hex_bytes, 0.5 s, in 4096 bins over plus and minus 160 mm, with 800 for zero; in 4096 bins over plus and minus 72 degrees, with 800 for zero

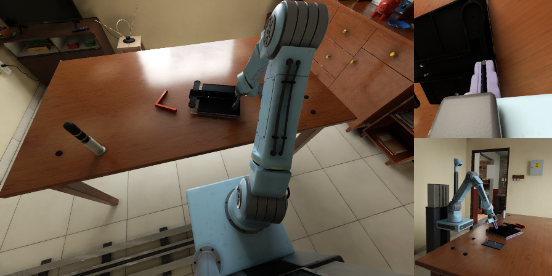R 170 584 649, -2 87 50, 99 10 -13, 6. Base. Camera 653, 0 84 54, 100 0 0

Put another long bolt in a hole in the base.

800800800800800800B60800800800
